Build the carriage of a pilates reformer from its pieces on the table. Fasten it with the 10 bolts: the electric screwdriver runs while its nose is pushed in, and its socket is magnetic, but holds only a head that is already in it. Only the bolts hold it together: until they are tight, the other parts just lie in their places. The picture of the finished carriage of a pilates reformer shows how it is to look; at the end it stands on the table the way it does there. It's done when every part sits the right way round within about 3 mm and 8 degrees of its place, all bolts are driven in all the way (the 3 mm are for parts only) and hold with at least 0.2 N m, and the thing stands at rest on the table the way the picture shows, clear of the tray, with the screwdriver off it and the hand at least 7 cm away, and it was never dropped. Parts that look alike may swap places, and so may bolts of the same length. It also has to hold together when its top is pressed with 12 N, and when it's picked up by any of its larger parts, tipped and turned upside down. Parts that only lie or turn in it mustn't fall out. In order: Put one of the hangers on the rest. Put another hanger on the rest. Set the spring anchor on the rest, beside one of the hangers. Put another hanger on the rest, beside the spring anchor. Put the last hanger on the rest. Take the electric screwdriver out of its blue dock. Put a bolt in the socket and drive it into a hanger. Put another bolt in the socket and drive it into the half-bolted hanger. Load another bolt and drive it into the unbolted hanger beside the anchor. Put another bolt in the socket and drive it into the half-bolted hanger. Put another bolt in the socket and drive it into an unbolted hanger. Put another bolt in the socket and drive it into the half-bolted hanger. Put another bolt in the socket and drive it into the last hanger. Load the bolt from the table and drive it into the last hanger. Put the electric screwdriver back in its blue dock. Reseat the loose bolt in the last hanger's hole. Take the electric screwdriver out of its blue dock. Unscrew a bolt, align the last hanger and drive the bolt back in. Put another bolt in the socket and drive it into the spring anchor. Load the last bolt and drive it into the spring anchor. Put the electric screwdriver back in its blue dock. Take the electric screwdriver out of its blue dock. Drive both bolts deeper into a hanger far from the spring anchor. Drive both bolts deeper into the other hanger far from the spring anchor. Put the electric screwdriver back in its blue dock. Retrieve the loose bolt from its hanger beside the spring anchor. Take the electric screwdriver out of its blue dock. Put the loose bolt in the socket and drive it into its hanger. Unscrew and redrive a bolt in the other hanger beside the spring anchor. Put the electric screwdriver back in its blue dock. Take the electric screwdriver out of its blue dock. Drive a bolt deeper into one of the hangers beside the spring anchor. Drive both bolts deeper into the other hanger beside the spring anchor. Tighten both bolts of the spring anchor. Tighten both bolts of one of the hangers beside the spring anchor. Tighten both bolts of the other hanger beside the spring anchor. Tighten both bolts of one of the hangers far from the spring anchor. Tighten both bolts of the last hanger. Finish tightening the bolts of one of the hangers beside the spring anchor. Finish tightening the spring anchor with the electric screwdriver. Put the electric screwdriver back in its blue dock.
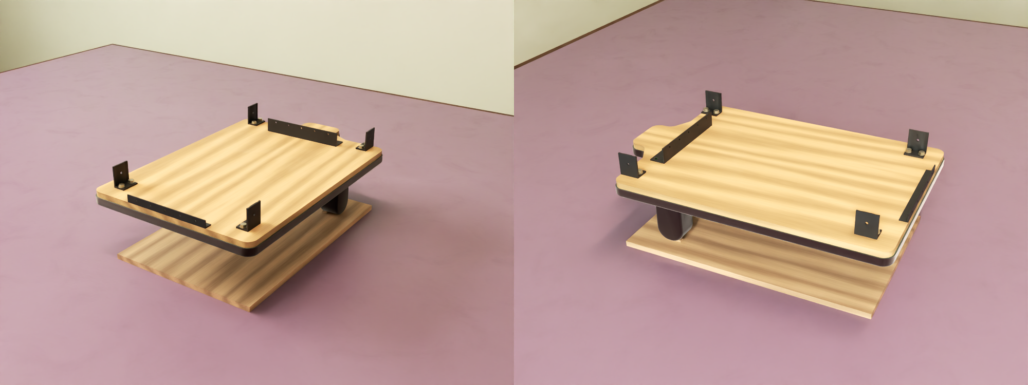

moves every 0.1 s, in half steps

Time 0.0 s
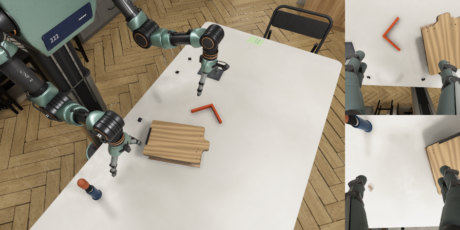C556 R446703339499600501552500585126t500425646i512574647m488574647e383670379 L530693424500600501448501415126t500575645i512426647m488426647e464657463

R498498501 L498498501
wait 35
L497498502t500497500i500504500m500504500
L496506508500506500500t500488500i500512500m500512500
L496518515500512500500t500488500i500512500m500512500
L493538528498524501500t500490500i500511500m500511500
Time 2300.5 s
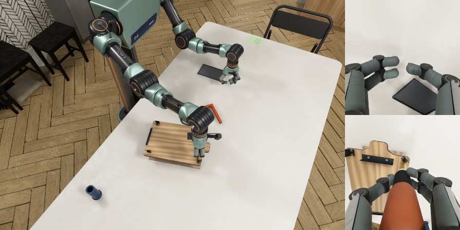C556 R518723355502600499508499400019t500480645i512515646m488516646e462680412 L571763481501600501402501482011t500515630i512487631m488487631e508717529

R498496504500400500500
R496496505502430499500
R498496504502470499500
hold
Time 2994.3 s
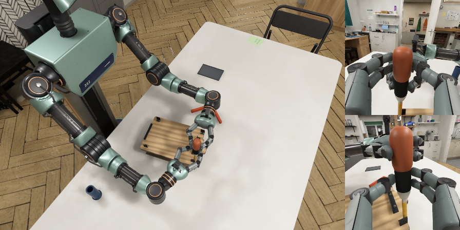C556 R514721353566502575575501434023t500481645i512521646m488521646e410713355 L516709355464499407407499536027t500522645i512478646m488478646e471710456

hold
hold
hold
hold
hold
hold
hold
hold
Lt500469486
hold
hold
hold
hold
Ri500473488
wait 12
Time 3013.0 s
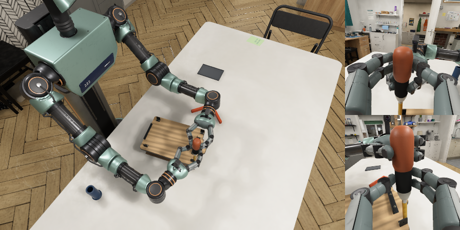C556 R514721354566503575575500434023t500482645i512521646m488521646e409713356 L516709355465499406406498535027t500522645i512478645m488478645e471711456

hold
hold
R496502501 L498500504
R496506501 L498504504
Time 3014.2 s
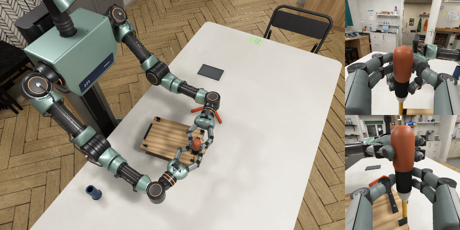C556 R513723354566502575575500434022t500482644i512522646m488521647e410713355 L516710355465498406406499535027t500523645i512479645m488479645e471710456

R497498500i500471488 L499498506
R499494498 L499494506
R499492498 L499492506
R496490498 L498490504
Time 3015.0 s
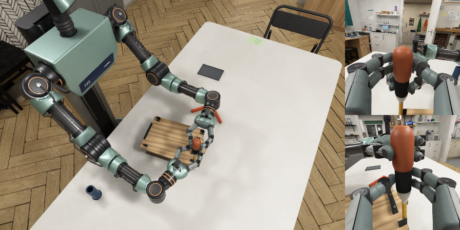C556 R514721354566503575575500434022t500482645i512521646m488521647e409713356 L516709355465499406406498535027t500523645i512478645m488479645e471710456

hold
hold
hold
hold
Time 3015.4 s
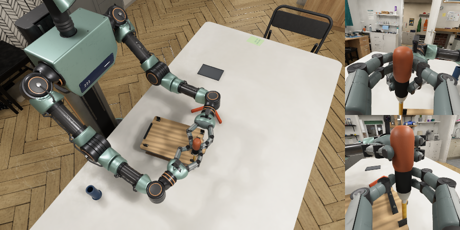C556 R514721354566502575575500434022t500482645i512521646m488521647e409713355 L516709355465498406406498535027t500523645i512478645m488479645e471710456

R496498498500496500500t500518492i500484495m500484495 L498498504500498500500
R498498497500490500500t500502500i500498500m500498500 L498496504500492500500
R498496497500488500500t500499500i500501500m500501500 L498496504499490498500
Rt500498500i500503500m500503500 L498494504499492498500
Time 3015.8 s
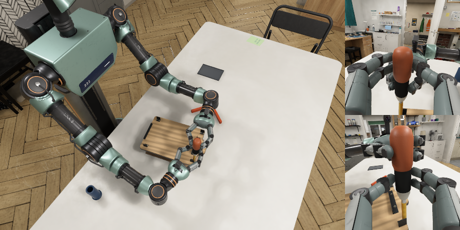C556 R514721354562502578578501438026t500479646i512522647m488522647e413709354 L516709355469498405405498531027t500522645i512478646m488478645e469713457

Rt500498499i500504500m500504500
Rt500494499i500507499m500507499 Lm500525490
R497494502t500490500i500507500m500507500 L497494502t500468484
Rt500493500i500504500
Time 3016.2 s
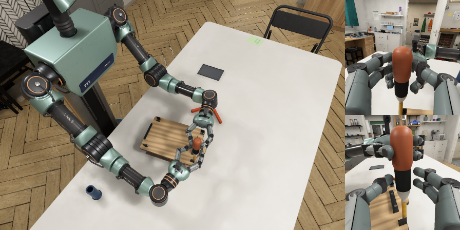C556 R514721353562502579579501438038t500473645i512528646m488528647e413708353 L516709355470499405405499530027t500522645i512478646m488478646e468714457

R495492504m500502500 L498492501
Rt500499500 L498490501
R497494502 L497488502
R498492504 L495488504
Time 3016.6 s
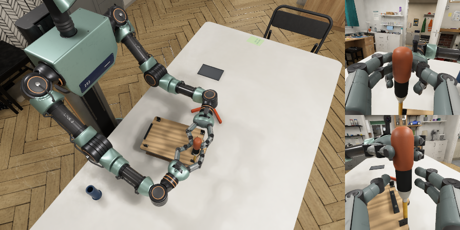C556 R513720353562502579579501438043t500469645i512530647m488530647e413709353 L516708355470498405405499530027t500522645i512478646m488478646e468714457

R498492504 L495492504500502500500
R498492504500504500500 L497492502500506500500
R497492502500508500500 L498490501500508500500
R497492502500510500500 L498490501500508500500
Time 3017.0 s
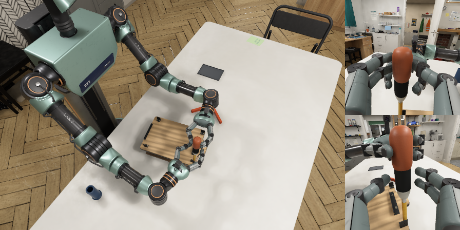C556 R514719354564503577577501436043t500469645i512530647m488530647e411711354 L516707355467498406406499533027t500522645i512478646m488478646e469712456

R497492502500508500500 L498492501500506500500
hold
R497496502
L497496502
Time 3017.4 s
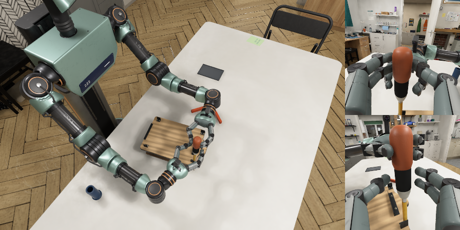C556 R514719354566503575575501434043t500469645i512530647m488530647e409713355 L516706355465498406406499535027t500522645i512478646m488478646e471710456

hold
hold
hold
hold
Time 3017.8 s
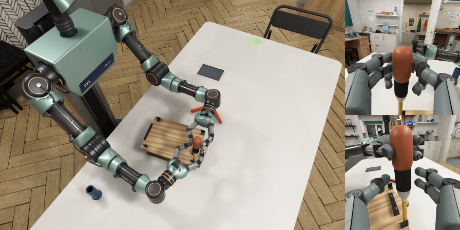C556 R513719354566503575575501434043t500469645i512530647m488530647e409713355 L516706355465498406406499535027t500522645i512478646m488478646e471711456

hold
hold
hold
hold
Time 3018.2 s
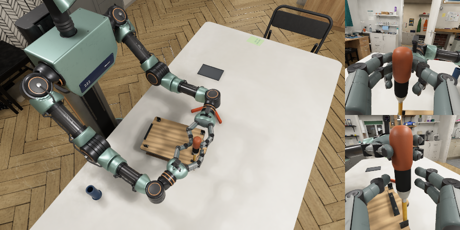C556 R513719354566503575575501434043t500469645i512530647m488530647e409713355 L516706355465498406406499535027t500522645i512478646m488478646e471711456

hold
hold
hold
hold
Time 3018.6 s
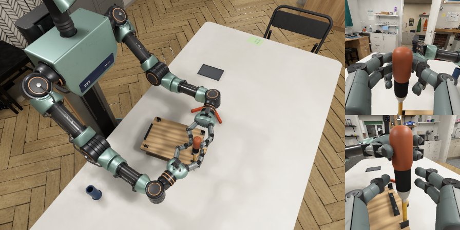C556 R513719354566503575575501434043t500469645i512530647m488530647e409713355 L516706355465498406406499535027t500522645i512478646m488478646e471711456

hold
hold
hold
hold
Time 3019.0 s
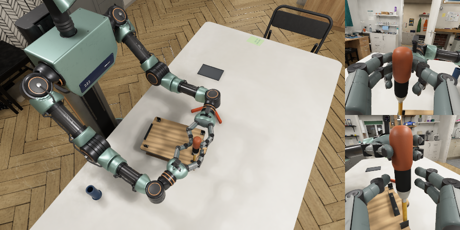C556 R513719354566503575575501434043t500469645i512530647m488530647e409713355 L516706355465498406406499535027t500522645i512478646m488478646e471711456

hold
hold
hold
hold
hold
hold
hold
hold
hold
Lt500468485
hold
hold
hold
hold
Li500526489
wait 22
Lm500526489
hold
hold
hold
hold
hold
hold
hold
hold
hold
hold
hold
R500498503 L498498501
R500500500498500501500 L500500500
R502502499 L502502499t500469485
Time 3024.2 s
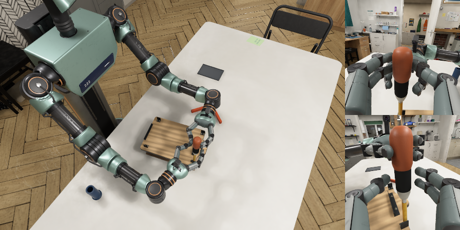C556 R514719353566503575575501434043t500469645i512530647m488530647e409713355 L516707355465498406406499535027t500522645i512478646m488478646e471710456

R499502498497500502500 L500502500
R498502501 L498500501
R498500504 L497500502
R498502504 L497502502
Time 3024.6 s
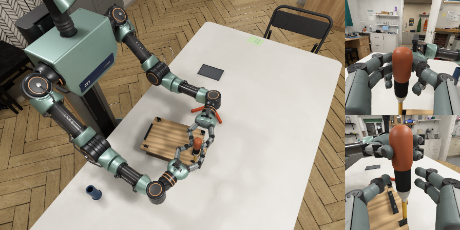C556 R514720353566505575575501434043t500469645i512530647m488530647e410712355 L516708355465498406406499535027t500522645i512478646m488478646e471710455

R497504502t500502500i500497500m500497500 L497502502
Rt500504500i500495500m500495500 L497502502
R497500502t500504500i500495500m500495500 L497502502
Rt500504500i500495500m500495500
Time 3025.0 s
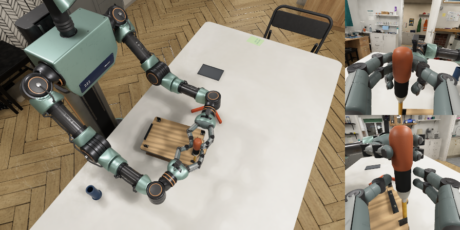C556 R514721353566505575575501434036t500472645i512526647m488526647e410712355 L516708355465498406406499535027t500522645i512478646m488478646e471710456

R498500504t500504500i500495500m500495500
Rt500504500i500495500m500495500
Rt500504500i500495500m500495500
Rt500504501i500501500m500500499
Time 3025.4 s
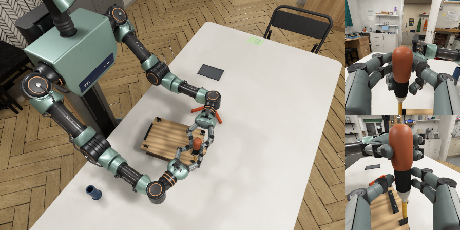C556 R514721353566505575575501434028t500477645i512522647m488522647e410712355 L516709355465498406407499535027t500522645i512478646m488478645e471710456

Rt500504501i500501500m500501500
Rt500503499i500495499m500495499
Rt500515493i500483495m500484495
Rt500527486i500474490m500474490
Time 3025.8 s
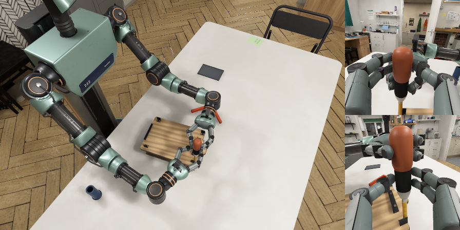C556 R514721353566505575575501434025t500479645i512521647m488521647e410712355 L516709355465498406406499535027t500522645i512478646m488478645e471710456

Rt500531483i500472488m500472488
L498496504
Rt500531483i500472488m500472488
hold
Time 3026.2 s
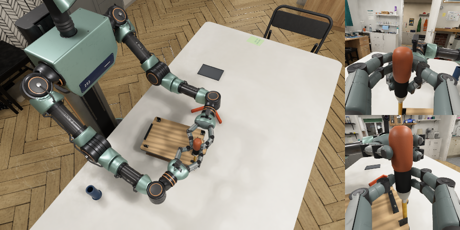C556 R514721353566505575575501434023t500481644i512520647m488520646e410712355 L516709355465498406406499535027t500522645i512478646m488478645e471710456

hold
hold
hold
hold
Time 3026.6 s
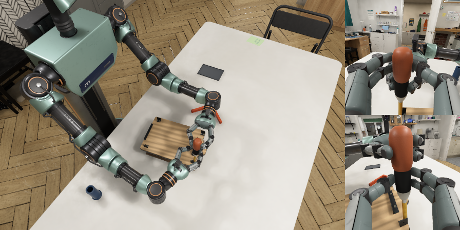C556 R514721353566505575575501434023t500481644i512520647m488520646e410712355 L516709355465498406406499535027t500522645i512478646m488478645e471710456

hold
hold
hold
hold
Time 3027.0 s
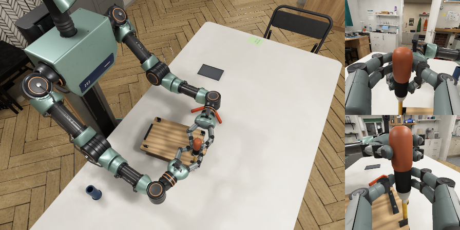C556 R514721353566505575575501434023t500481644i512520647m488520646e410712355 L516709355465498406407499535026t500522645i512478645m488478645e471710456

hold
hold
hold
hold
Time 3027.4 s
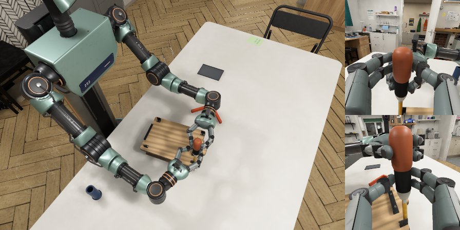C556 R514721353566505575575501434023t500481644i512520647m488520646e410712355 L516709355465498406407499535026t500522645i512478645m488478645e471710456

hold
hold
hold
hold
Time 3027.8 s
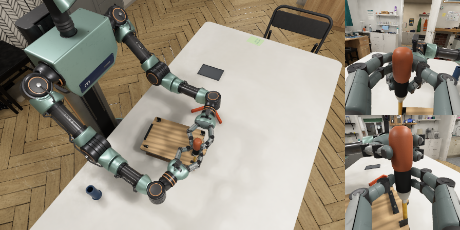C556 R514721353566505575575501434023t500481644i512520647m488520646e410712355 L516709355465498406407499535026t500522645i512478645m488478645e471710456

hold
Ri500472487
hold
hold
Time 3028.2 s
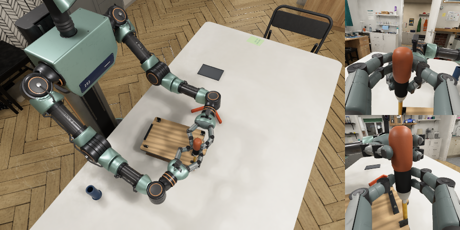C556 R514721353566505575575501434023t500481644i512520647m488520646e410712355 L516709355465498406407498535026t500522645i512478645m488478645e471710456

hold
hold
hold
hold
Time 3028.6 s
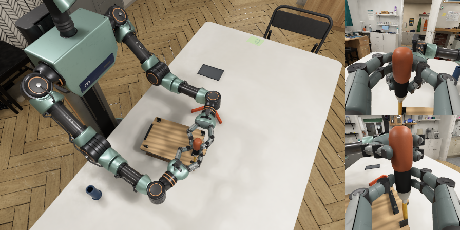C556 R514721353566505575575501434023t500481644i512520647m488520646e410712355 L516709355465498407407499535026t500522645i512478645m488478645e471710456

hold
hold
hold
hold
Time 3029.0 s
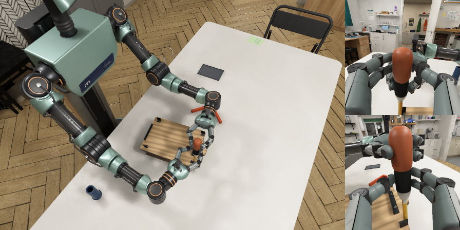C556 R514721353566505575575501434023t500481644i512520647m488520646e410712355 L516709355465498407407499535026t500522645i512478645m488478645e471710456

hold
hold
hold
hold
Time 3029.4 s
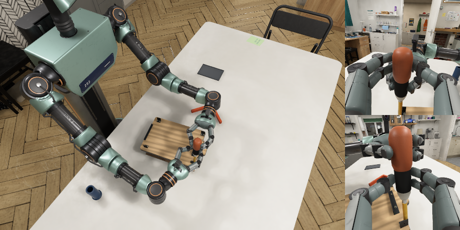C556 R514721353566505575575501434023t500481644i512520647m488520646e410712355 L516709355465498407407499535026t500522645i512478645m488478645e471710456

hold
hold
hold
Rt500530484
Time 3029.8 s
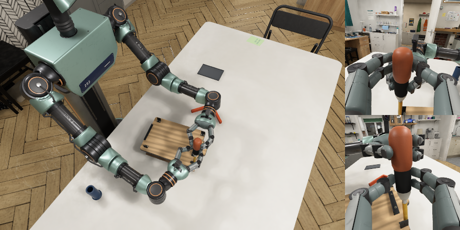C556 R514721353566505575575501434023t500481644i512520647m488520646e410712355 L516709355465498407407498535026t500522645i512479645m488478645e471710456

hold
hold
hold
hold
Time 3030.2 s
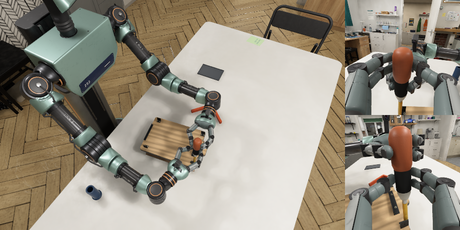C556 R514721353566505575575501434023t500481644i512520647m488520646e410712355 L516709355465498407407499535026t500522645i512479645m488478645e471710456

hold
hold
Lt500482494i500515495m500515495
Lt500498500i500502500m500502500
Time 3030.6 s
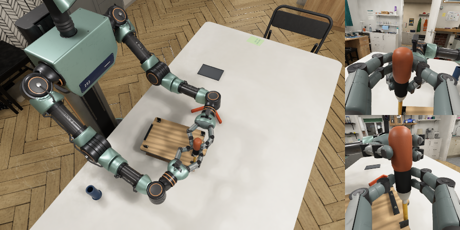C556 R514721353566505575575501434023t500481644i512520647m488520646e410712355 L516709355465498407407499535026t500522645i512479645m488478645e471710456

Lt500501500i500499500m500499500
Lt500502500i500497500m500497500
Lt500503500i500496500m500497500
Lt500506500i500493500m500493500
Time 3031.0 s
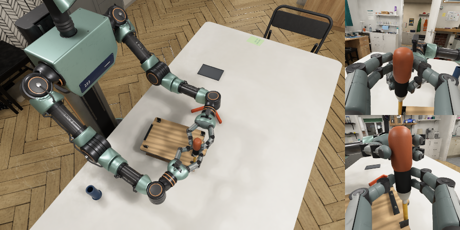C556 R514721353566505575575501434022t500481644i512520646m488520646e410712355 L516709355465498407407499535033t500525645i512476646m488476646e471710456

Lt500507499
Lt500505500
hold
Li500499501m500499501
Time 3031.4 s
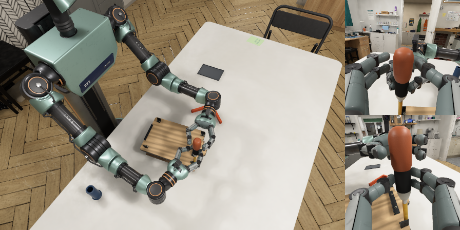C556 R514721353566505575575500434022t500481644i512520646m488520646e410712355 L516709355465498406406499535045t500532645i512470646m488470646e471710456

hold
L498498504498502501500
L498498507495502504500
L499500508495500504500
